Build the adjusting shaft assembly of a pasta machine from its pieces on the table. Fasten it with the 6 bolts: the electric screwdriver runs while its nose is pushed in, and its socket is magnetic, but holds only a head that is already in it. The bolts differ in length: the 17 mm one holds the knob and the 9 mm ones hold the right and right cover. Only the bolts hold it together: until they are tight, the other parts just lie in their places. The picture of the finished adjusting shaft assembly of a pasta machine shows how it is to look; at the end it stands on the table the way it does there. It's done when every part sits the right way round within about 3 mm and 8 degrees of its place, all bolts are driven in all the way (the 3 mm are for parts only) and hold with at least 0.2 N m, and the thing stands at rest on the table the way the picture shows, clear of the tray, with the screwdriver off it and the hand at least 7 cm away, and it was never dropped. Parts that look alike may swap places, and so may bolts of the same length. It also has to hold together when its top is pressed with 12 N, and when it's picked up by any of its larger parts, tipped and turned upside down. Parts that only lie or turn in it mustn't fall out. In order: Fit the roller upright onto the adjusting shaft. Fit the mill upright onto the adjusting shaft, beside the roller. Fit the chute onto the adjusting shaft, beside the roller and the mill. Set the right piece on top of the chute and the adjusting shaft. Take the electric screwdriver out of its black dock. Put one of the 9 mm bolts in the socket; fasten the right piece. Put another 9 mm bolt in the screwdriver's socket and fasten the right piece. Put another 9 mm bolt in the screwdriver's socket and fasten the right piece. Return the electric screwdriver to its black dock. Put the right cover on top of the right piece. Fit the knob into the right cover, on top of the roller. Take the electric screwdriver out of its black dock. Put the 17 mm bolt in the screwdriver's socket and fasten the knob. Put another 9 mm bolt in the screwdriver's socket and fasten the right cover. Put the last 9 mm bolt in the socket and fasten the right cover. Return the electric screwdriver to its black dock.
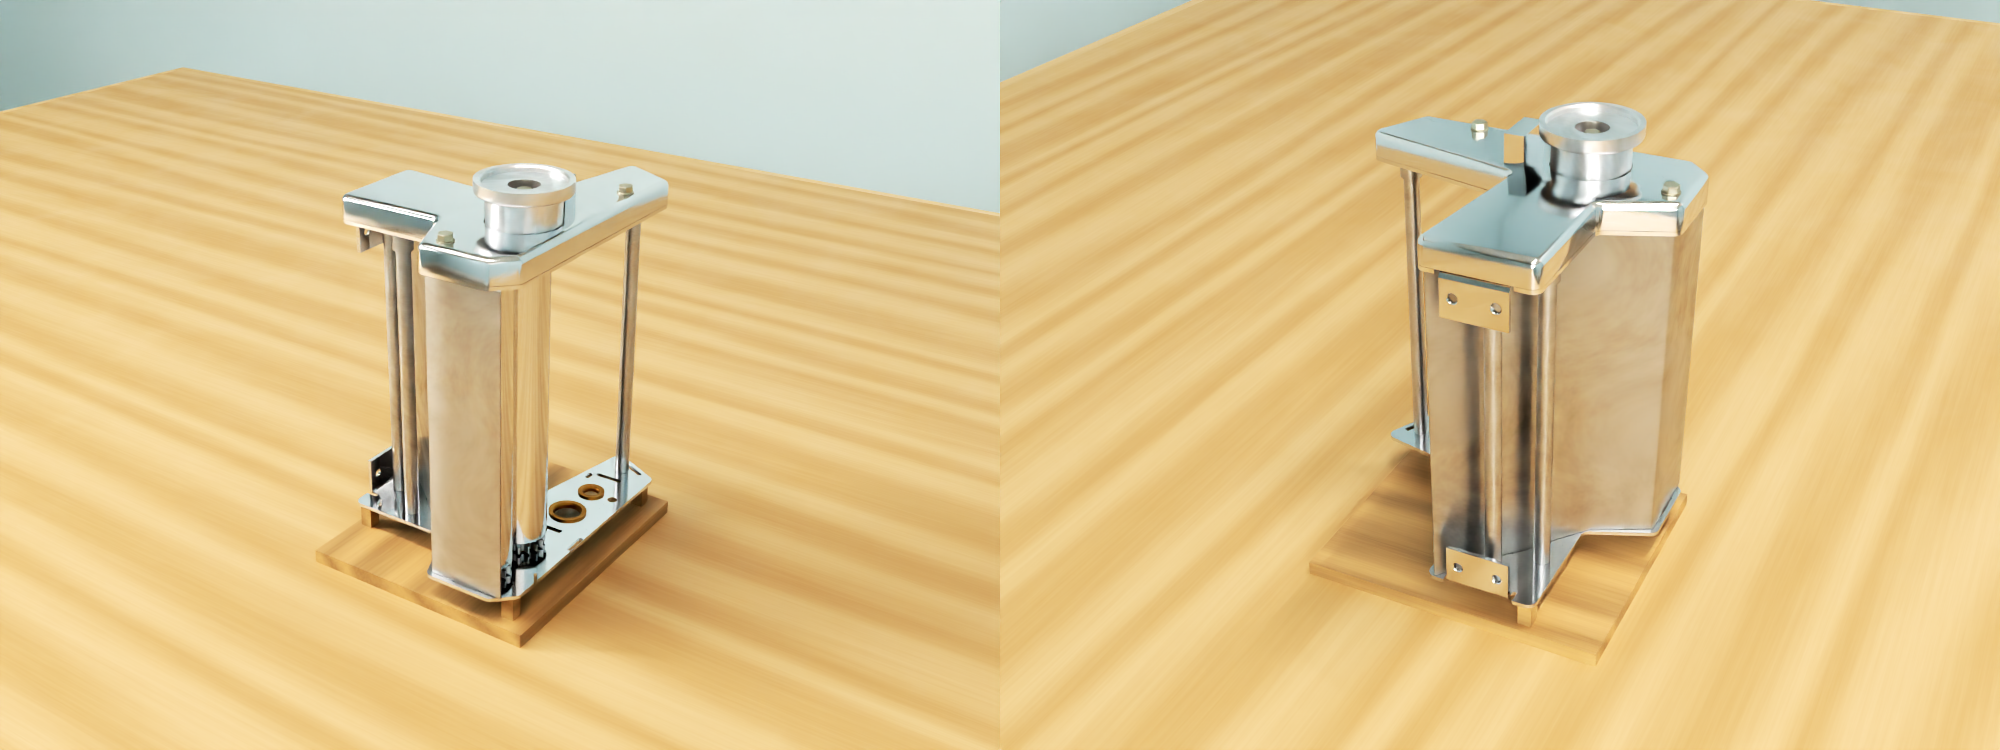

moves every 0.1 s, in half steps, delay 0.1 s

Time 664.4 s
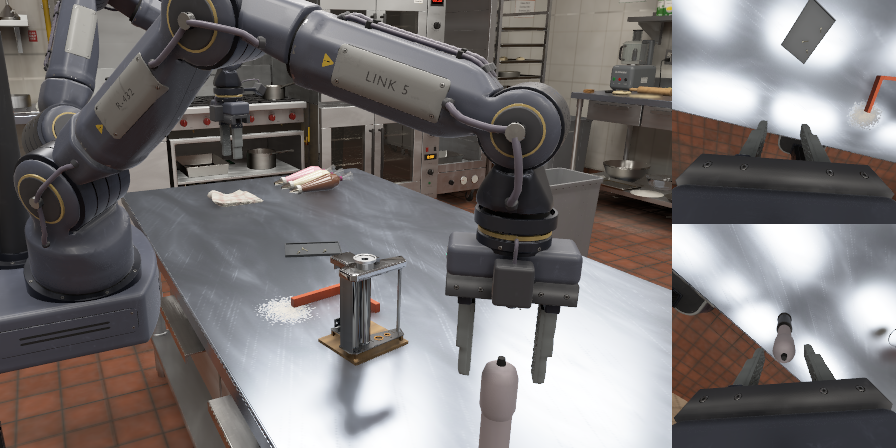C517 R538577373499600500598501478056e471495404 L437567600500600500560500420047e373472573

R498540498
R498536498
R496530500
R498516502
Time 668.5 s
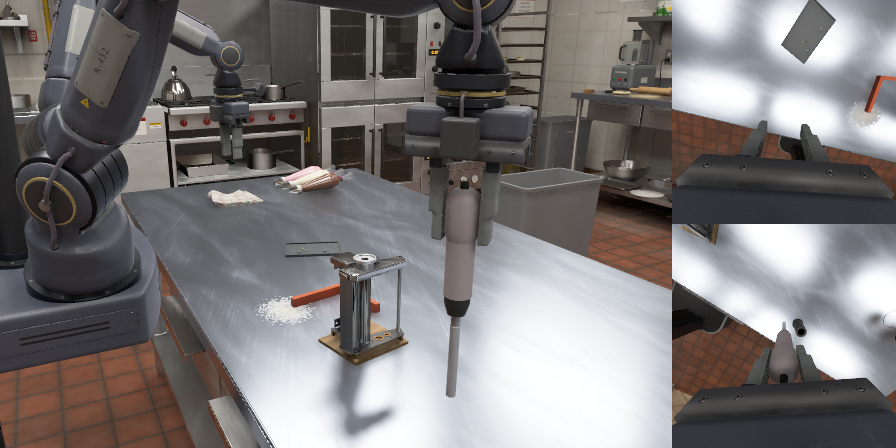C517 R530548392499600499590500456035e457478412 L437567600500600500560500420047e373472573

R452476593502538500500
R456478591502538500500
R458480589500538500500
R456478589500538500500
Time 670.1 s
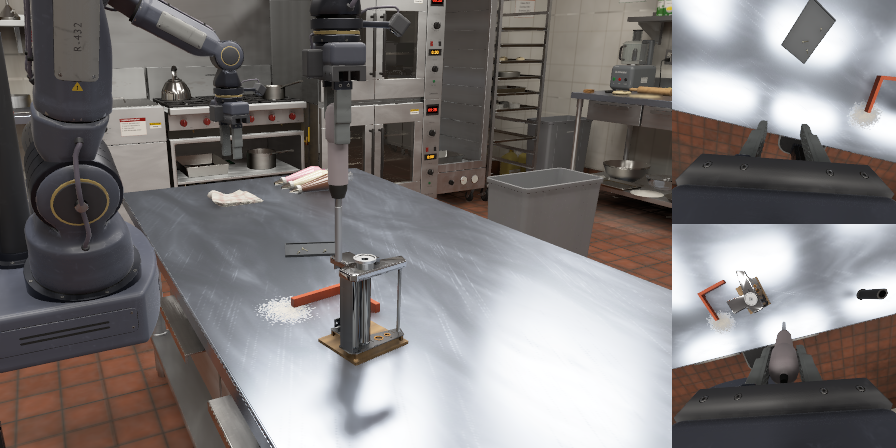C517 R500535456501600499529499404035e432465418 L437567600500600500560500420047e373472573

hold
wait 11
B500501500
B500505500
B500508500
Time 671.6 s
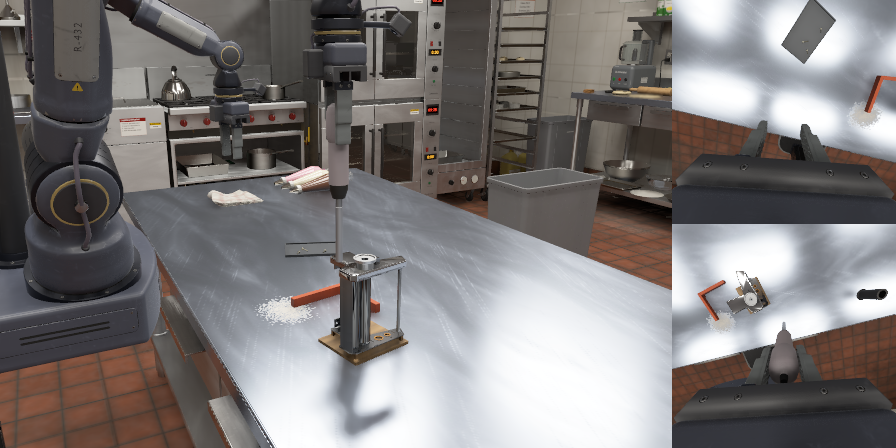C517 R500535456500600499529499404035e432465418 L436567600500600500560500420047e373472574

B500507500
hold
hold
hold
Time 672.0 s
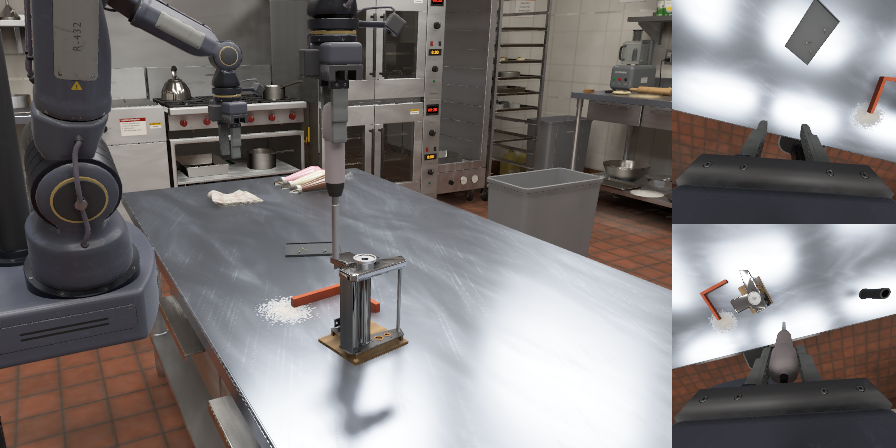C517 R499535458501600499529499404035e431465420 L435567603500600500560500420047e372472575

hold
hold
hold
hold
hold
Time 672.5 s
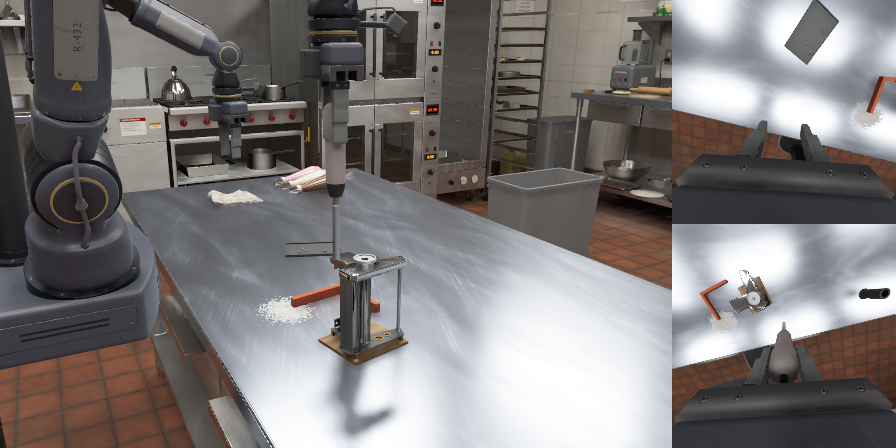C517 R499535458501600499529499404035e431465420 L435567602500600500560500420047e372472575

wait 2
R498498498 L498500498
R498508498e502510500 L498508498e502510500
R498522498e502526500 L498524500e502526500
R498536500e500542502 L498538500e500542502
R498548500e500554502 L498550500e500554500
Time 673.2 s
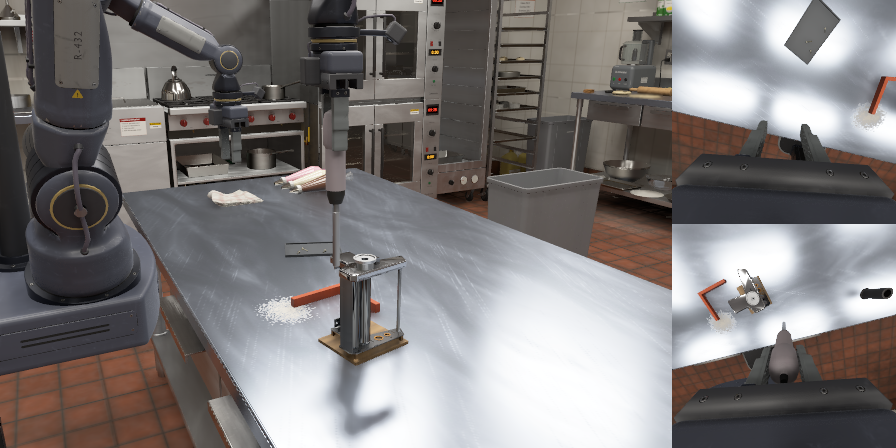C517 R499538458500600499529499404035e431467420 L436571602500600500560500420047e372474575

R498558500e500562500 L498560498e500562500
R498562498e500570500 L498564498e500568498
R498564498e498578502 L498566498e498576496
R498560498e496580504 L498562500e497578492
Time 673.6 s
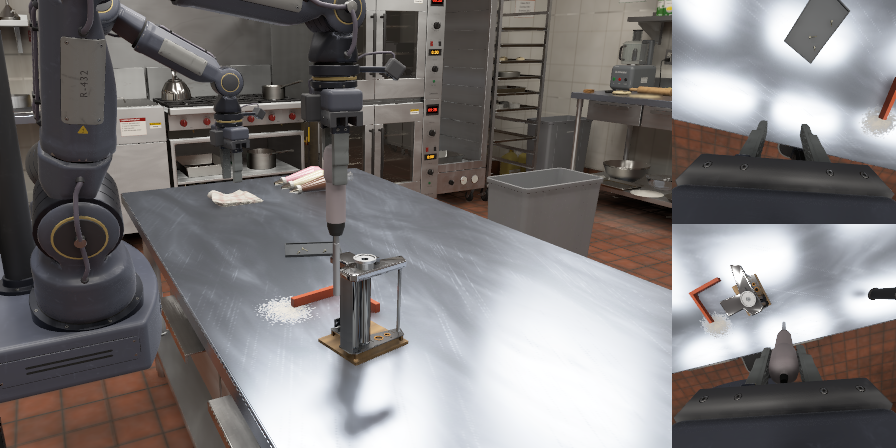C517 R499551458501600499529499404035e432478420 L435584602500600500560500420047e372484576

R498556498e494582506 L498558500e497578488
R498546500e493578509 L500546498e495572484
R498534500e491568509 L498536498e495562482
R498514500e491550509 L498518500e495544482
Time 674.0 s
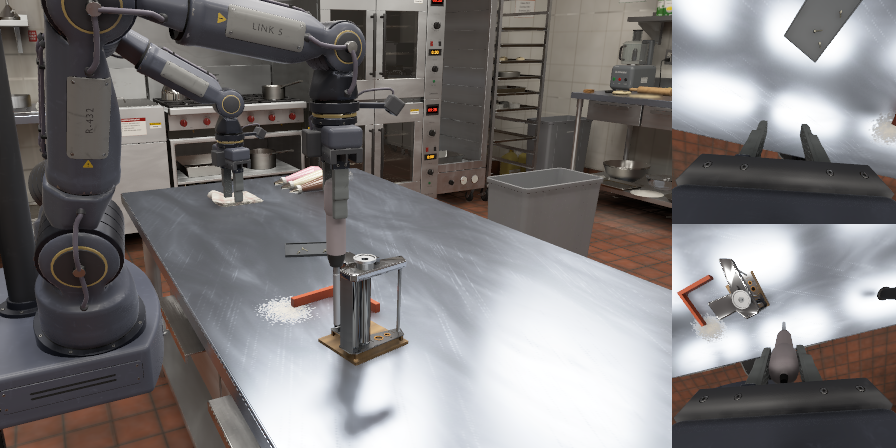C517 R499563458501600499529499404035e432488419 L436595602500600500560500420047e373495578

hold
hold
hold
hold
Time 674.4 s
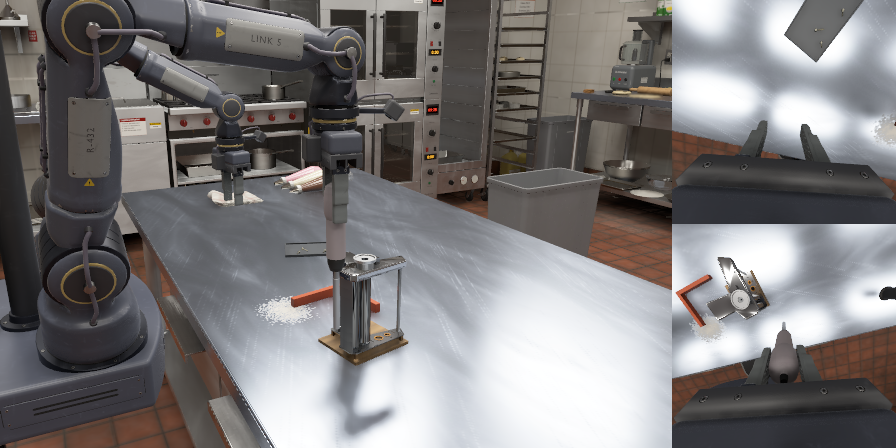C517 R499564458501600499529499404035e431493420 L435596602500600500560500420047e372500575

hold
hold
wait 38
L502500500500502500463
L520510505500514500500
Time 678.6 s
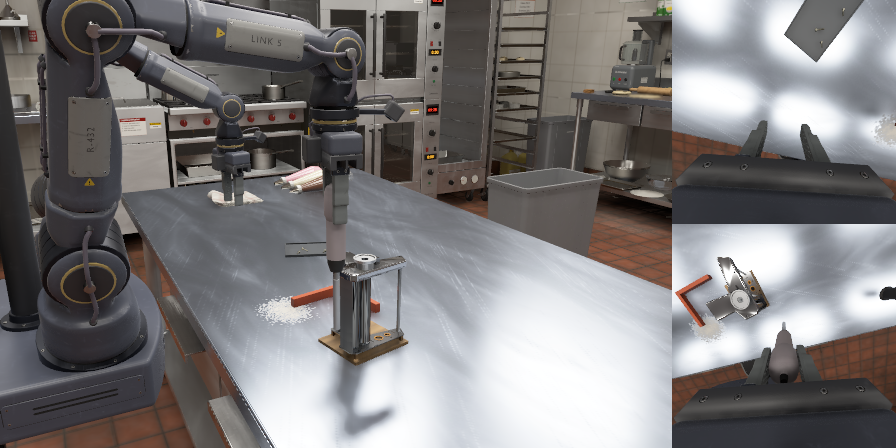C517 R499564458501600499529499404035e431493420 L436597602500600500560500420047e372500576

L539520509500526500500
L547526511500534500500
L545524511500534500500
L543520511500536498500
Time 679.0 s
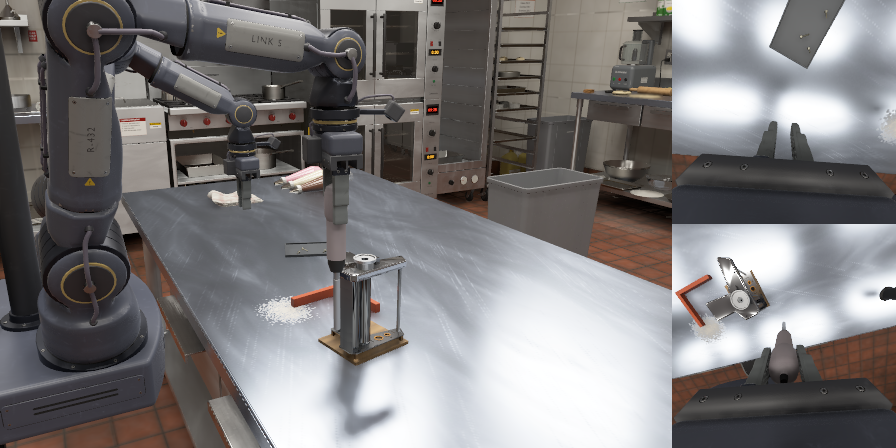C517 R499564458501600499529499404035e431493420 L444601604499600500541500409010e380505581

L541520511500536498500
L537518510502536498500
L535518508502536500500
R498498498 L535518508500538500500
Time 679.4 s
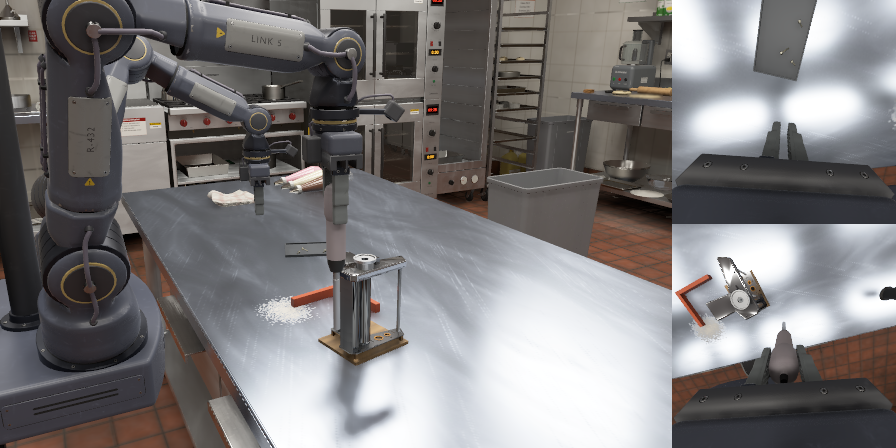C517 R499564458501600499529499404035e431493420 L452605606500600500520500402010e385509585

L535518508500536500500
L533518510500536500500
L533516510500536498500
L535518510500536498500
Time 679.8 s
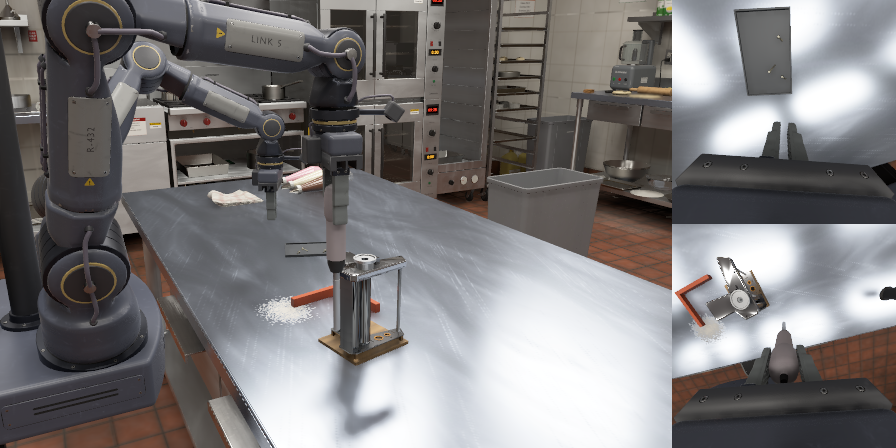C517 R499564458501600499529499404035e431493420 L459609608499600500493500400010e391515589

L535518510502536500500
L537518508502536500500
L537518508500536500500
L537520512500536498500
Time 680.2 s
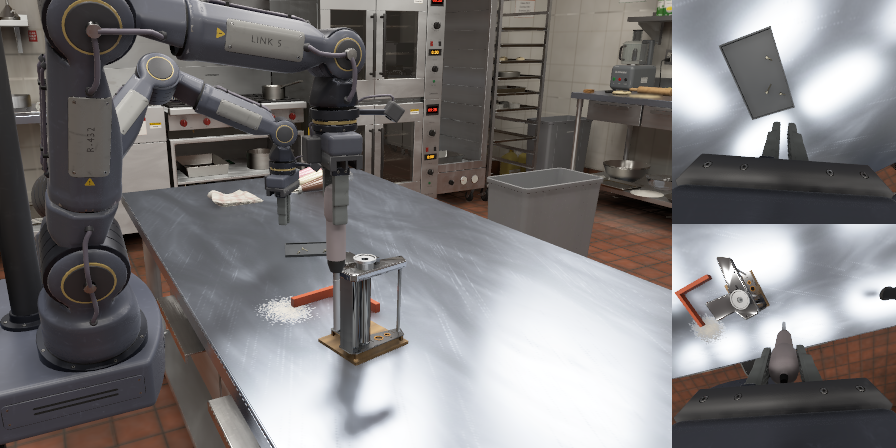C517 R499564458501600499529499404035e431493420 L467613610500600500468500405010e397521591

L539524511500536498500
L541526511500536500500
L543528511500534500500
L535532510502526500500
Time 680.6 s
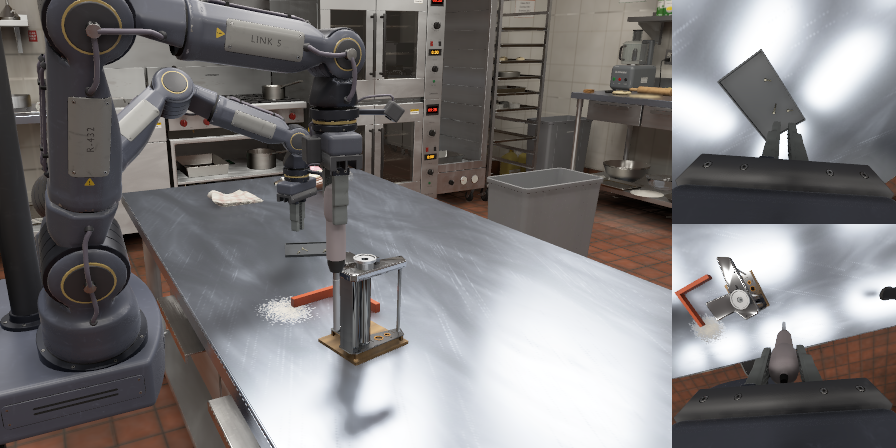C517 R499564458501600499529499404035e431493420 L475618613499600499445499417010e404529594

L524532506502518498500
L512520501500510498500
hold
hold
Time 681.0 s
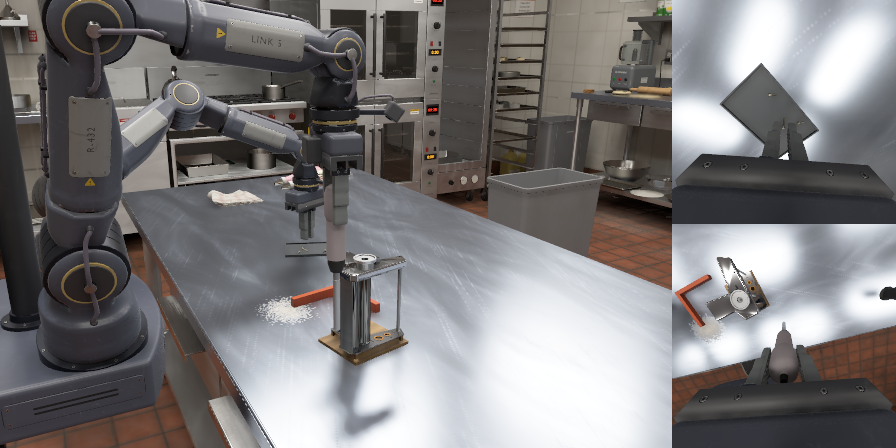C517 R499564458501600499529499404035e431493420 L480624614500600499435500424010e409536595

hold
hold
L498500500
hold
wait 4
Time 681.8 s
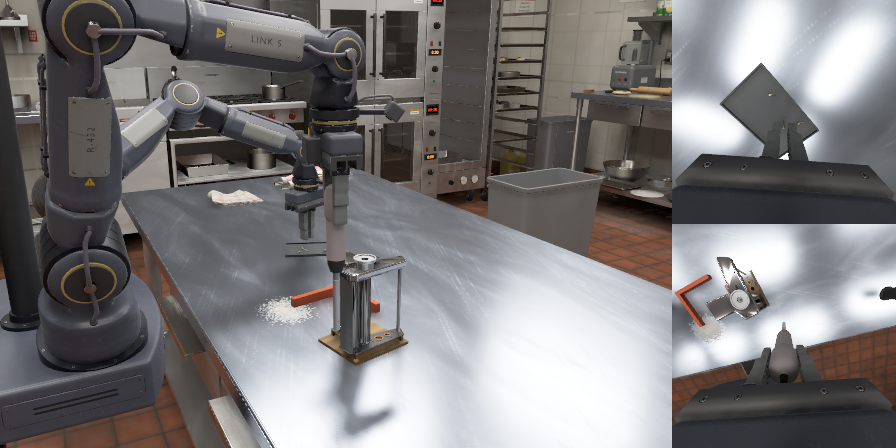C517 R499564458501600499529499404035e431493420 L480624614500600500436500424010e409536595

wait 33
L498504498
L498520498502500500500
L496536498
L498540500
L498532500500498500500e506526506
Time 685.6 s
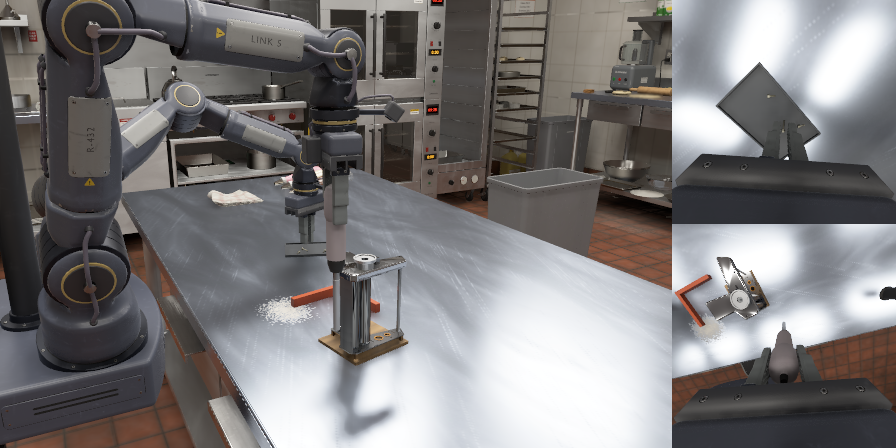C517 R499564458501600499529499404035e431493420 L480628614500600500436500424010e410537595

L500516500
hold
hold
hold
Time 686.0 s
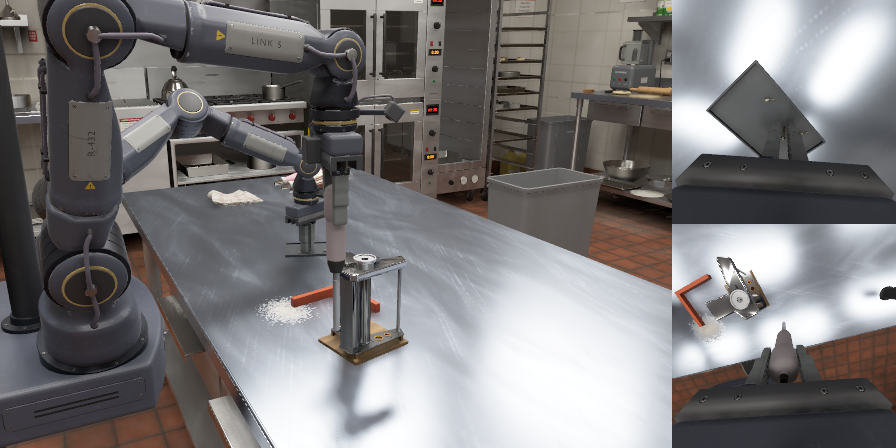C517 R499564458500600499529499404035e431494420 L480632614500600500436500423010e411540596

hold
L498502500
L498504498500500500490
hold
L498500498
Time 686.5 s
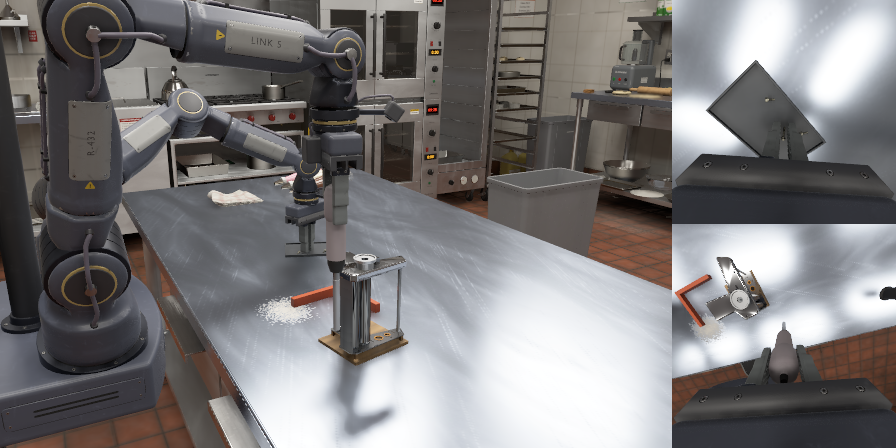C517 R499564458501600499529499404035e431494420 L480633614500600500436500423010e411541596

hold
hold
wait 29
L498494498
L498474496502504498500
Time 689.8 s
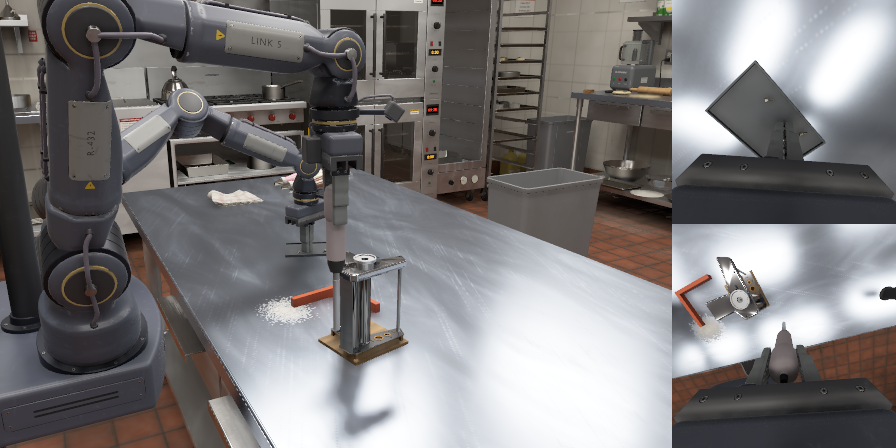C517 R499564458501600499529499404035e431494420 L480633614500600500436500423002e411541596

L501458486504508494500
L504458468505516488500
L507468451509524485500
L508476443511528483500
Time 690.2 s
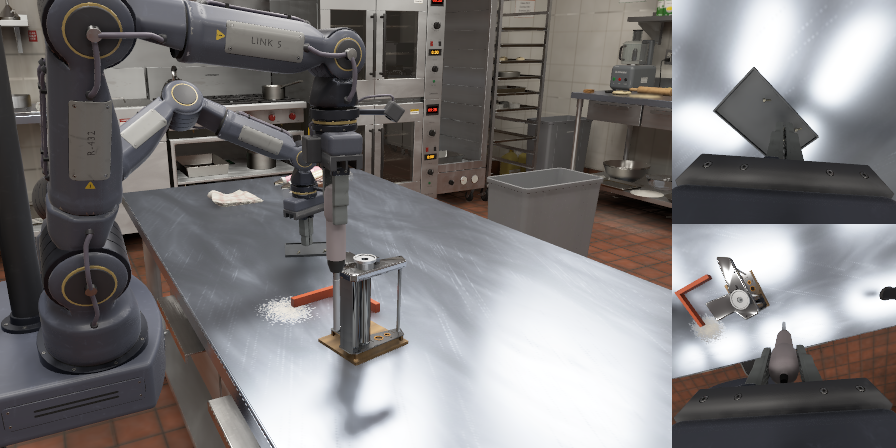C517 R499564458501600499529499404035e431494420 L480627611504600502432505427002e408535595

L510480441513530481500
L508484443515530481500
L508486447517530483500
L510486447517532483500
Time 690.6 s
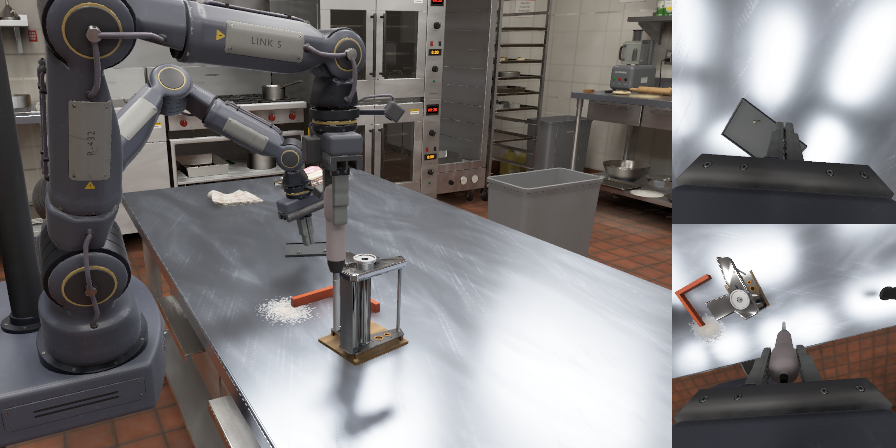C517 R499564458500600499529499404035e431494420 L482623599518598509420520444002e403526591

L509486449519530483500
L509486451519530483500
L507488453521528485500
L507488453521528487500e506474470
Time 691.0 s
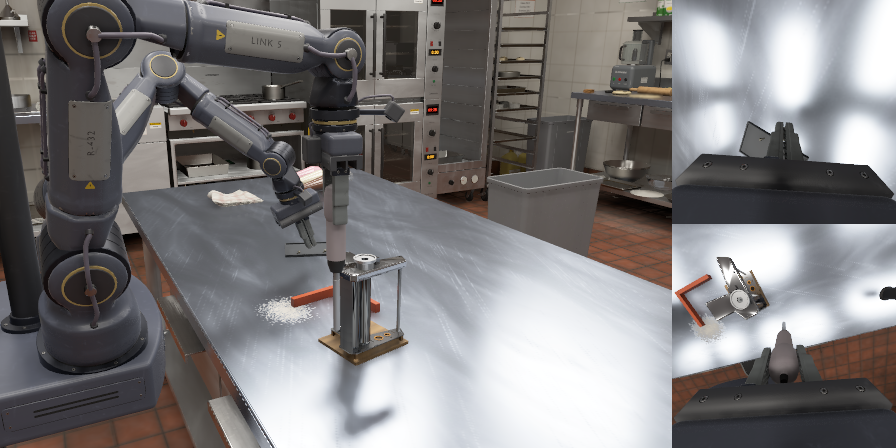C517 R499564458501600499529499404035e431494420 L484620589532593516413536466002e402519586

L507488453523528486500
L507486453525528486500
L505486456525526486500
L507486455525526486500
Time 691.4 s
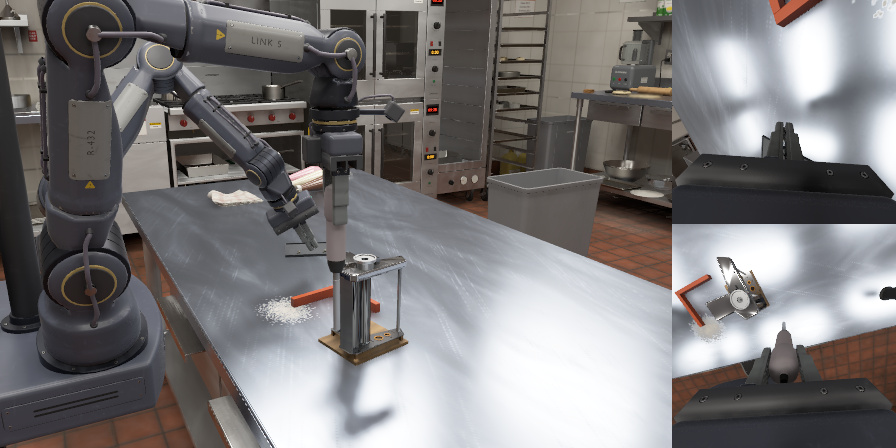C517 R499564458501600499529499404035e431494420 L486618578547585524414550494002e404512576

L507486459525526488500
L507486459527524488500
L507486457529524488500
L507486457529522488500
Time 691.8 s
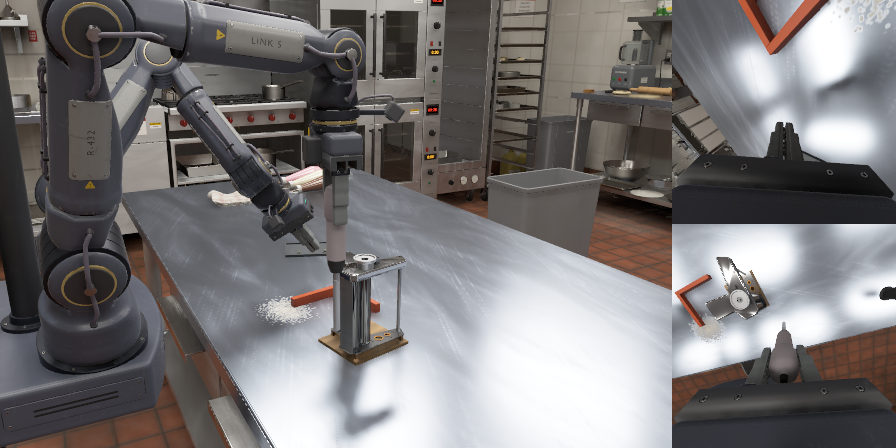C517 R499564458500600499529499404035e431494420 L488615571557577529418556516002e406511573

R496486504500502500500 L505486458531522488500
R495458510500506500500 L505486458531522490500
R493430520500512500500 L507486455533520490500
R494412530500516500500 L507486457533518490500
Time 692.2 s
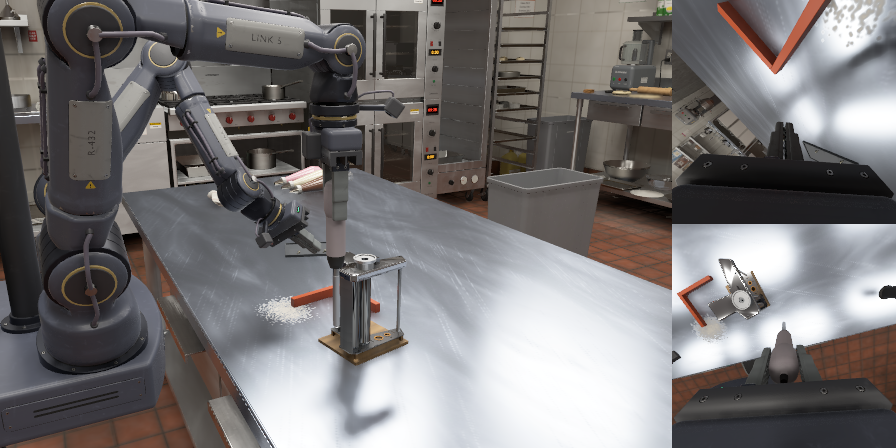C517 R499559459500600499526499403035e431494420 L489612561570563535429555543002e413512568

R495412542500520500500 L505486458533518490500
R492422561502524500500 L505484456533518490500
R489440577502526500500 L505484454534516492500
R488460593500526500500 L505484452536514492500
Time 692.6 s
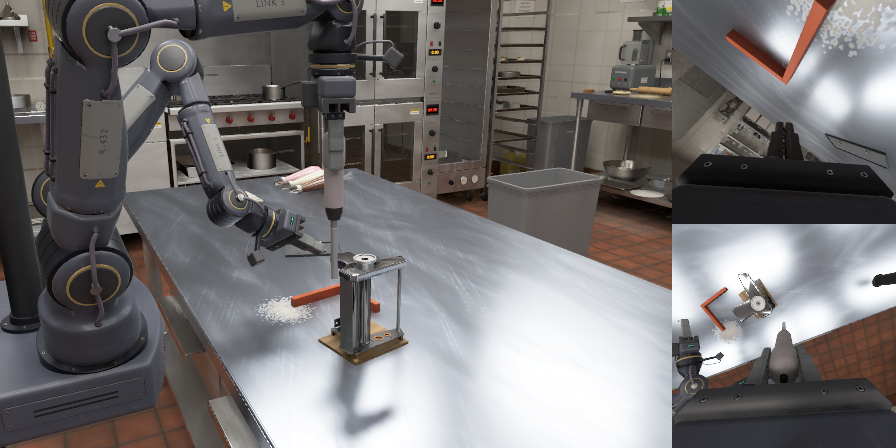C517 R498544467500600499513499401035e434494423 L491610553577551538438549561002e418514563

R489476601500528500500 L503484454536512492500
R487488607500528500500 L503484452536512492500
R485494609502528500500 L502482448536510492500
R485498611502528498500 L504482446538510491500
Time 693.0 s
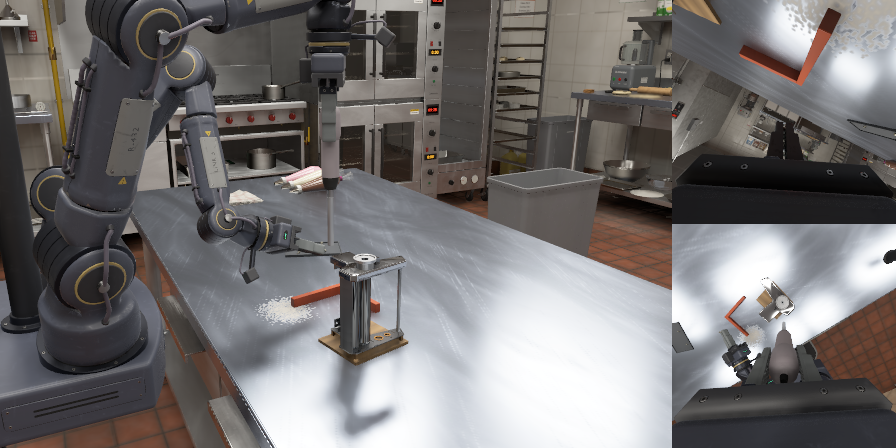C517 R497538487500600499494499400035e442495433 L492607543584536541447535577002e426517552

R487504605502526498500 L504484444538508493500
R487510601500522500500 L506482439538508493500
R486518589500520500500 L506482437536506494500e523524428
R489530571502516500500 L504482440532504494500
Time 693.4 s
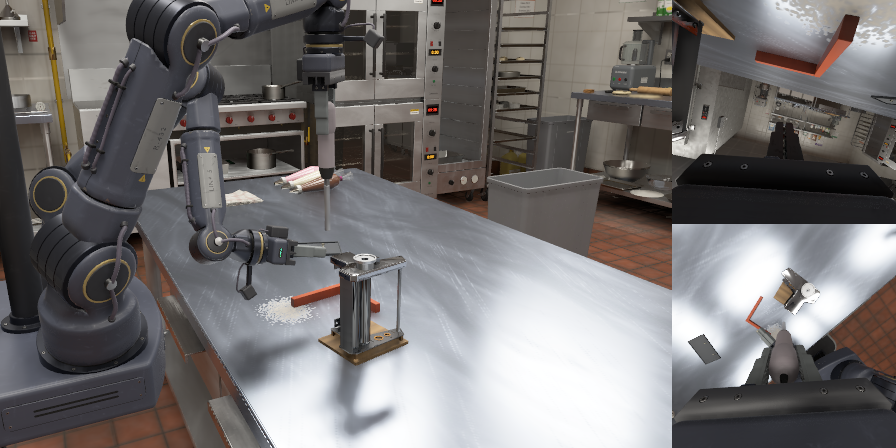C517 R495540509501600500475500403035e448498448 L493603531588520543454515587002e432520536

R491538551502512500500 L502486448526502494500
R496540524 L500492470
R499532508500504500500 L499496492504500498500
R498516502 L498498500
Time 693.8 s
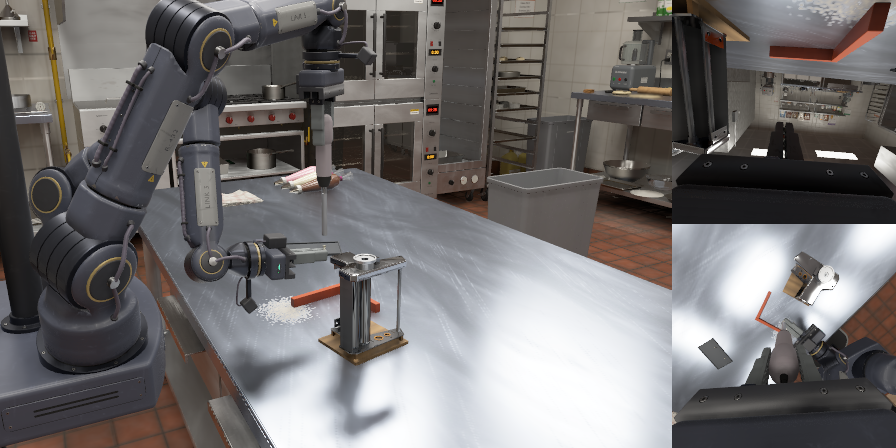C517 R493547521500600500467500406035e450500456 L494601521589509544455501590002e434524525

R498502500
hold
hold
hold
hold
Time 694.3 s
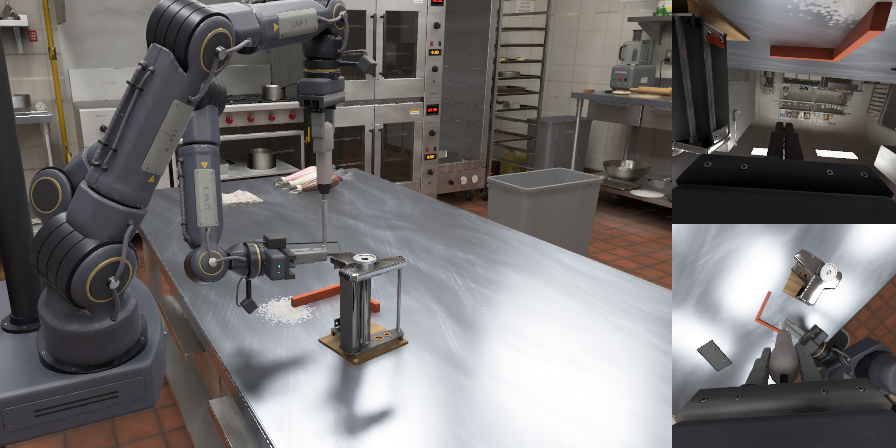C517 R494550521500600500466500406035e451500456 L494601521589509544456501590002e434524525

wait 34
R496498500
R496502502
R494504504
hold
R496500502
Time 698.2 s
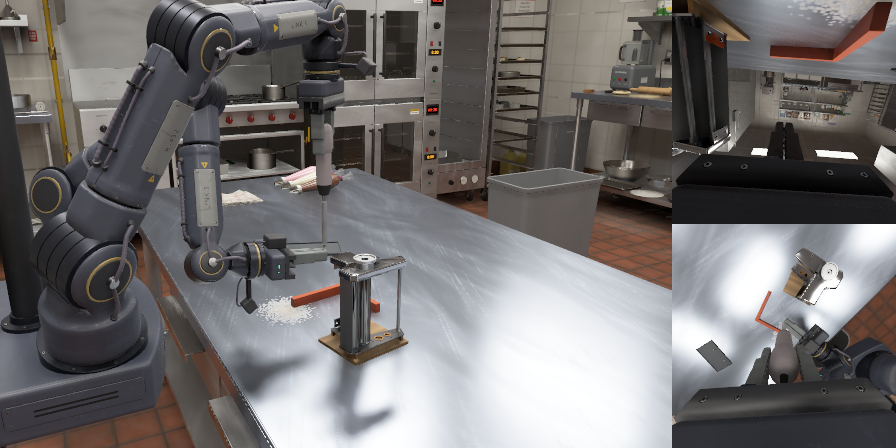C517 R493551521500600500466500406035e451500456 L494601521589509544456501590002e434524525

R498498500
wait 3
R498498500
hold
hold
R496498498
hold
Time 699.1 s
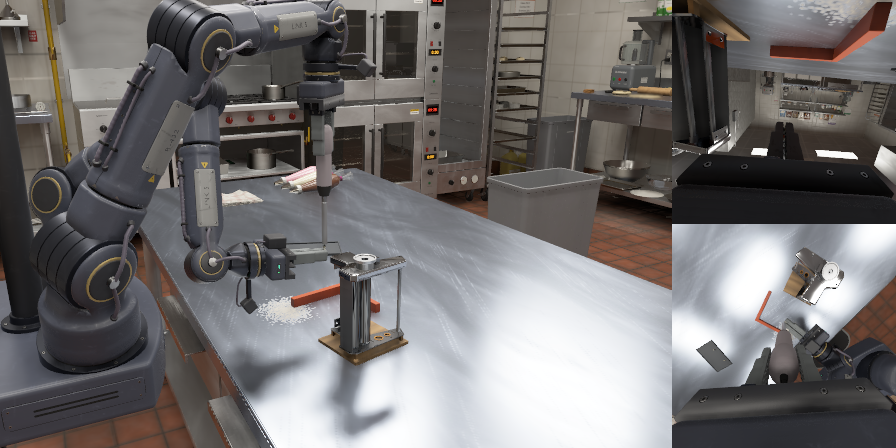C517 R493551521500600500466500406035e451500456 L494601521589509544456501590002e434524525

hold
hold
hold
R498498500
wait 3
R496498500
hold
R498498500
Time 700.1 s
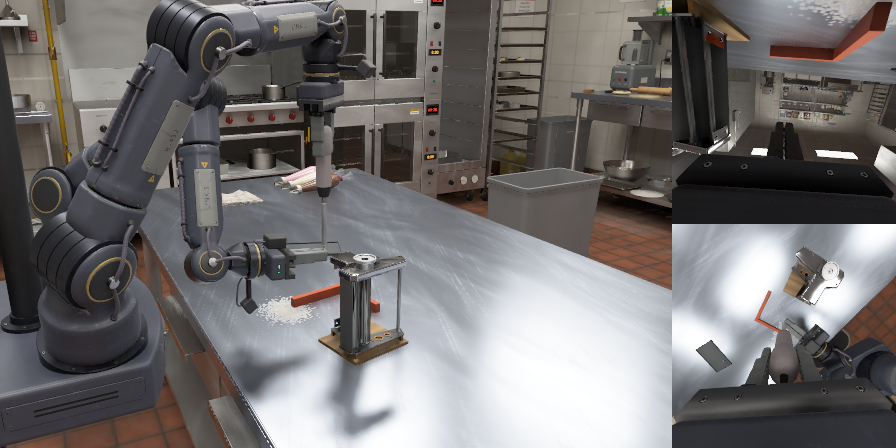C517 R493551521500600500466500406035e451500456 L494601521589509544456501590002e434524525

hold
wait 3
Re479494513
R496498500
hold
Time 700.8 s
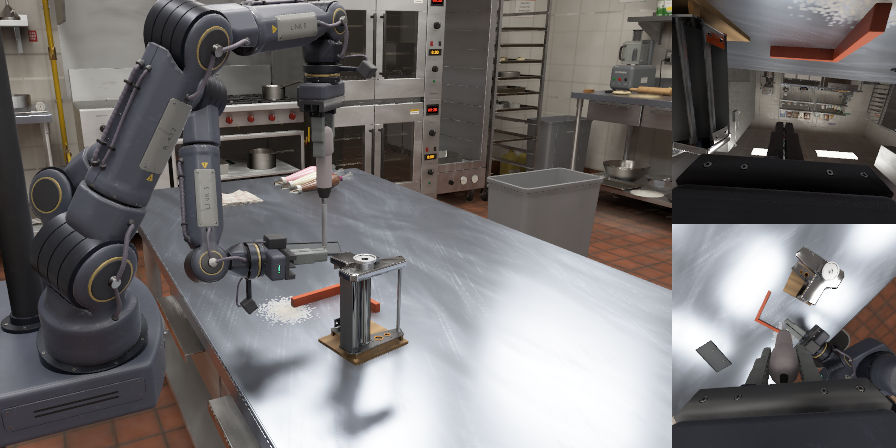C517 R493552521500600500466500406035e449499456 L494601521589509544456501590002e434524525

hold
hold
hold
hold
R498498500
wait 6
R498500498
R502500494
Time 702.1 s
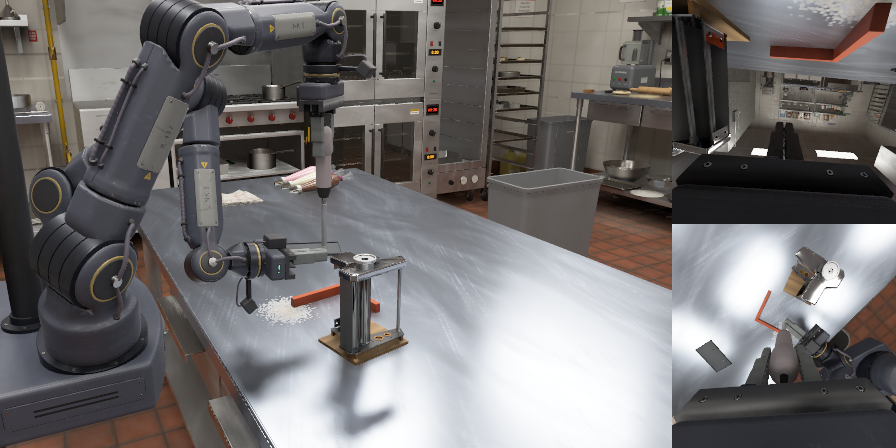C517 R493552521500600500466500406035e448499457 L494601521589509544456501590002e434524525

R505500490
R501500492
R494500496
R488500501
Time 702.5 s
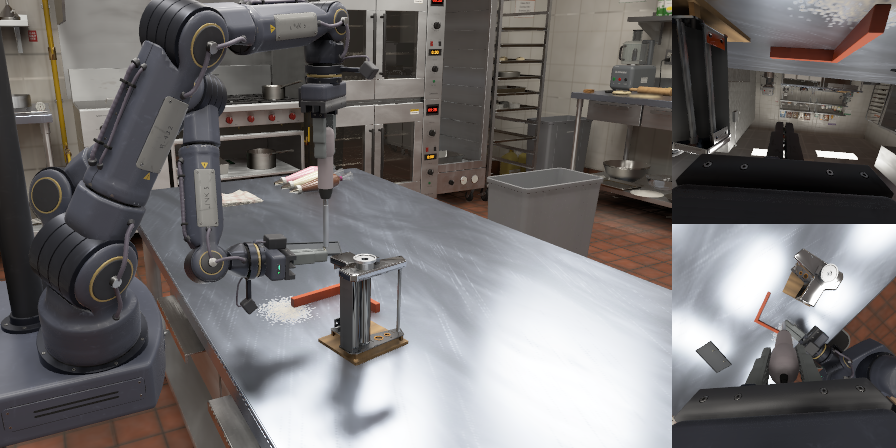C517 R494552520500600500466501406035e448499456 L494601521589509544456501590002e434524525

R490500505
R495500508
R499500508
R502500504
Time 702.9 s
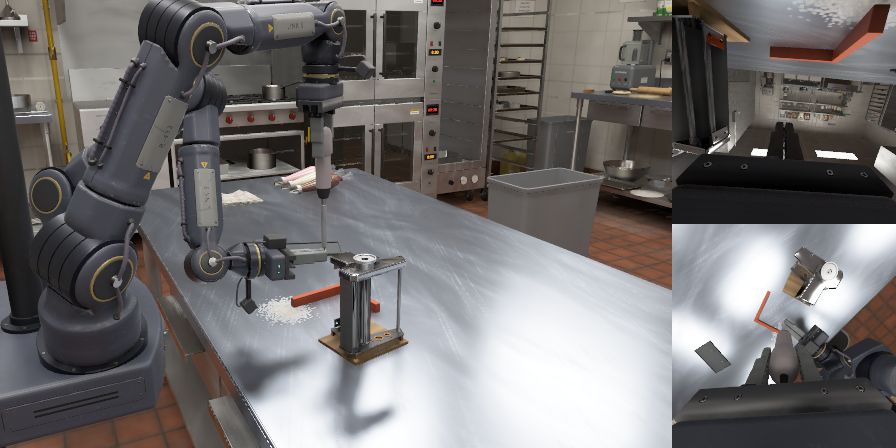C517 R493552521501600499466500406035e448499457 L494601521589509544455501590002e434524525

R504500500
R504500496
R500500494
R494498496
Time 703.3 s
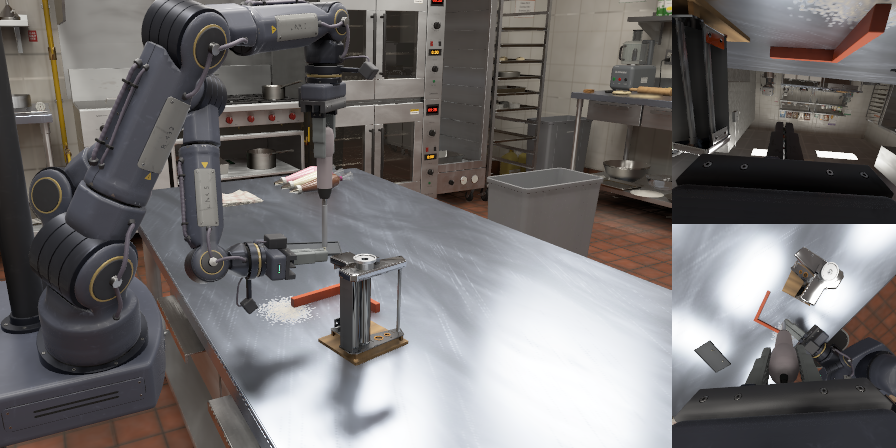C517 R494552521499600500466500406035e449499457 L494601521589509544456501590002e434524525

R492498503
hold
R500500502500488500500
R500500498502458500500
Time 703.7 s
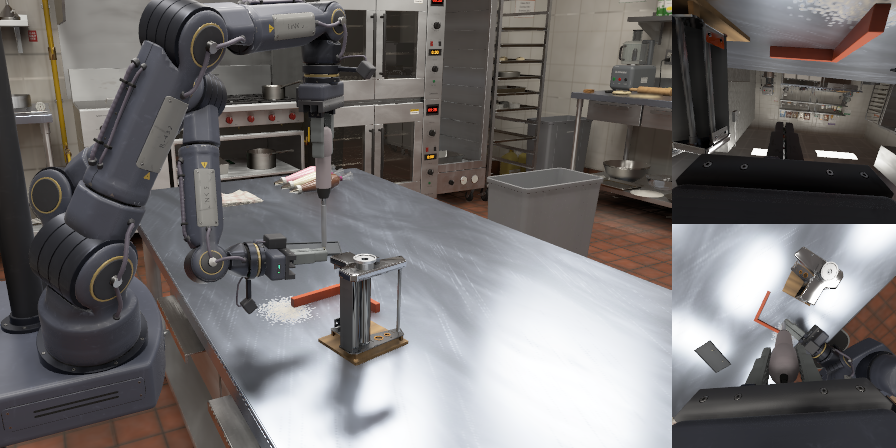C517 R493552521500600500467500406035e448499457 L494601521589509544456501590002e434524525

R498500498502428498500
R496500500502416498500
R496500500500412498500
R498500500500414500500
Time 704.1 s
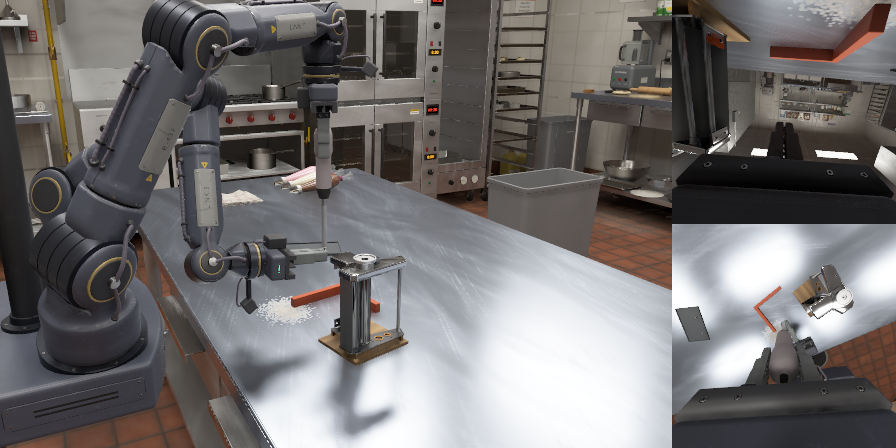C517 R493552521500600500523500403035e450499455 L494601521589509544456501590002e434524525

R498500500502412500500
R498500500502410500500
R496500500502424498500
hold
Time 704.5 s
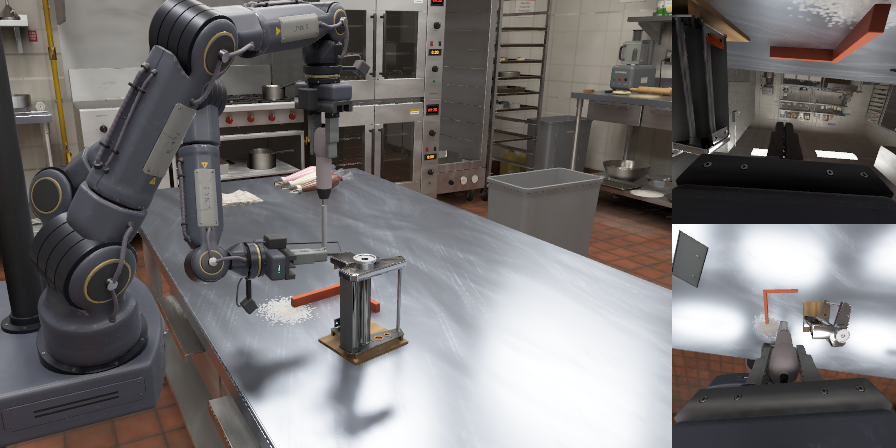C517 R493552521500600500570500429035e452500454 L494601521589509544455501590001e434524525

R498500500500500500500
R498500502500522500500
R498500502500522500500
R498500500502510500500
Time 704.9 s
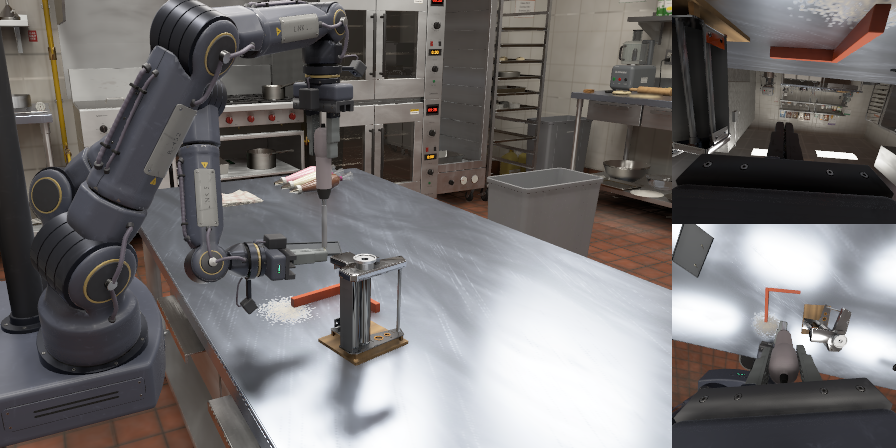C517 R493552521500600500570500428035e452500454 L494601521589509544456501590001e434524525

R498500500502496500500
hold
hold
hold
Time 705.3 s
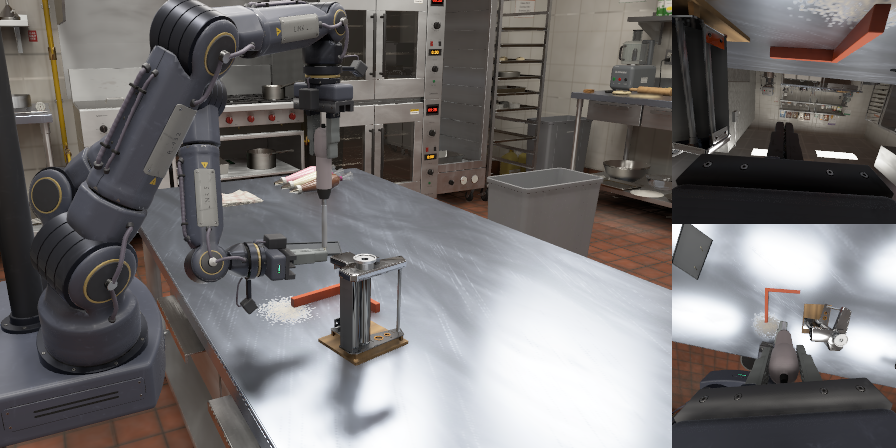C517 R493552521500600500571500430035e452500454 L494601521589509544456501590001e434524525

hold
hold
R498498500
R498496500500504500500
